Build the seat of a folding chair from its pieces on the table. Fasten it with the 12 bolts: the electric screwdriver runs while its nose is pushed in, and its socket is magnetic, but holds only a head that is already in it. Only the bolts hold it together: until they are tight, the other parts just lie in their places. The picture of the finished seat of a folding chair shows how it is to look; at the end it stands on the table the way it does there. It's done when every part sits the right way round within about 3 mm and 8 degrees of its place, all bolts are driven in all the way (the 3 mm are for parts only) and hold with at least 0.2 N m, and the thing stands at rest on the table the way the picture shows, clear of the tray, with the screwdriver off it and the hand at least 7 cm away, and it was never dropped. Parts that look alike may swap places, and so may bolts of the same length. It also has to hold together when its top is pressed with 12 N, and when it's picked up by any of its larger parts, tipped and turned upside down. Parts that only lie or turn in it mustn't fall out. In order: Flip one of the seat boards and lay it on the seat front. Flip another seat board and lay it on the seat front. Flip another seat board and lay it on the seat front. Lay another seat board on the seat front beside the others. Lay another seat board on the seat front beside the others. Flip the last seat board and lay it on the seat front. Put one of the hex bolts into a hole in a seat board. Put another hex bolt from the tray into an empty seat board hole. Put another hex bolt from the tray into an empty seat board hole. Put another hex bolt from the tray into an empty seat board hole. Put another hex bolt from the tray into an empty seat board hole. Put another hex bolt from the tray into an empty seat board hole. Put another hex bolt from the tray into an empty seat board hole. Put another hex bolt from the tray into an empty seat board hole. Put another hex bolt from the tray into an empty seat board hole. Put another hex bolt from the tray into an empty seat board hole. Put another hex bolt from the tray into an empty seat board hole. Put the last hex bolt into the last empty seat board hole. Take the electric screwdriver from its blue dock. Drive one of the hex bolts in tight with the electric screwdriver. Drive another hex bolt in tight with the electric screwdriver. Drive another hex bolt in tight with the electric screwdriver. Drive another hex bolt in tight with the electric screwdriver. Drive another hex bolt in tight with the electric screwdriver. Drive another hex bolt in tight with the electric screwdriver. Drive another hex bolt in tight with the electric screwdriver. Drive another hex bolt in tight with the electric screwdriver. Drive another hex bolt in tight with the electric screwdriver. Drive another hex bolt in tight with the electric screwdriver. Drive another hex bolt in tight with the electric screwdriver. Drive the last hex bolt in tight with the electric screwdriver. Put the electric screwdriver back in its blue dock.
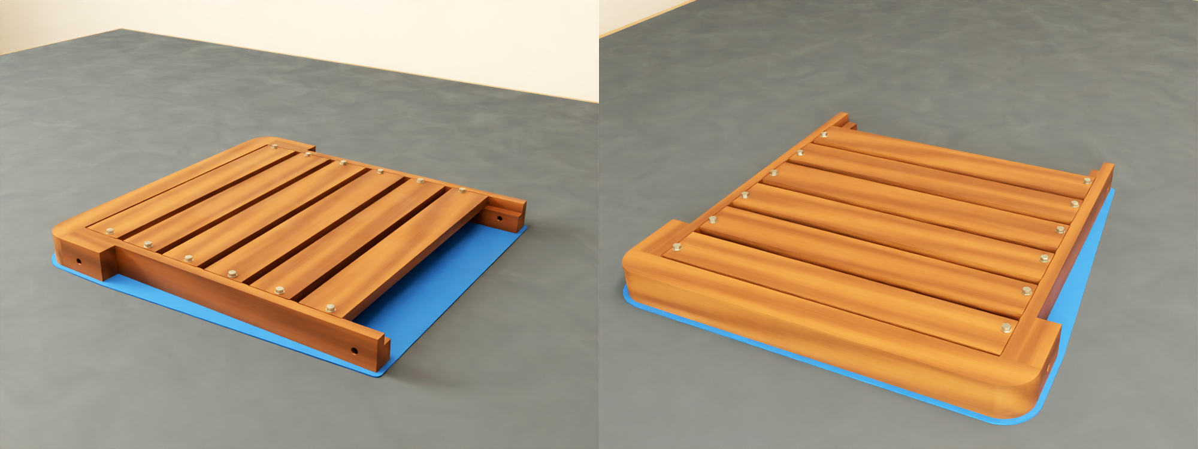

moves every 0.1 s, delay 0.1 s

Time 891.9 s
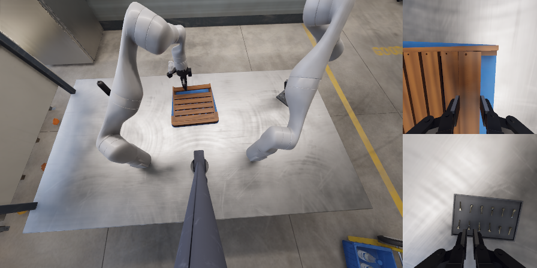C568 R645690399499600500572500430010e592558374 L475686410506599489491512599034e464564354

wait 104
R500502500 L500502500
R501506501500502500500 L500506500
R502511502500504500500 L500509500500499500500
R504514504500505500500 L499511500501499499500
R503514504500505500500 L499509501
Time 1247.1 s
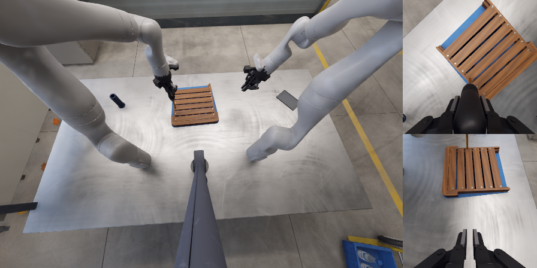C568 R562657383458591498494500600010e588531329 L457653374503600505580500439036e427529312

hold
hold
hold
hold
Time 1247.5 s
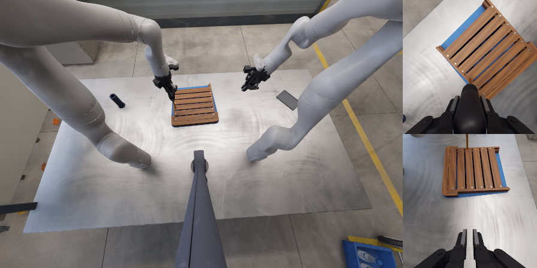C568 R562657383458591498494500600010e589531329 L457654374503600505580500439036e427529312

L500505500
hold
L500505499
hold
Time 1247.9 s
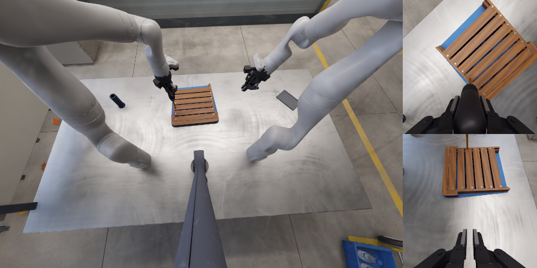C568 R562657383458591498494500600010e588531329 L457654374503600505580500439036e427529312

hold
L500505500
hold
hold
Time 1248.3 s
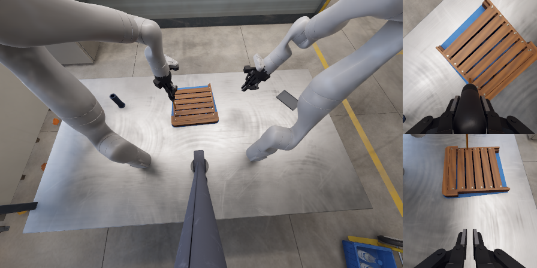C568 R562657383458591498494500600010e589531329 L457654374503600505580501439036e427529312

hold
L499505499
hold
hold
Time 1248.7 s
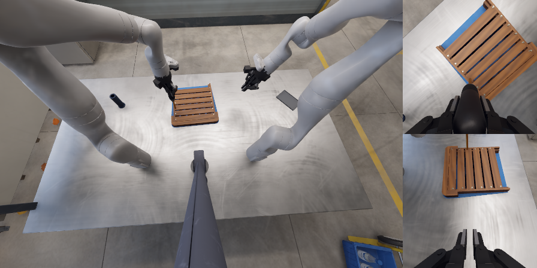C568 R562657383458591498494500600010e589531329 L457654374503600505580500440036e427529312

L500505500
hold
hold
hold
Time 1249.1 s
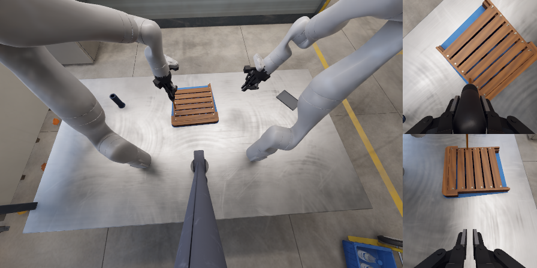C568 R562657383458591498494500600010e588531329 L457654374503600505580500439036e427529312

hold
hold
L499502499
L499499499
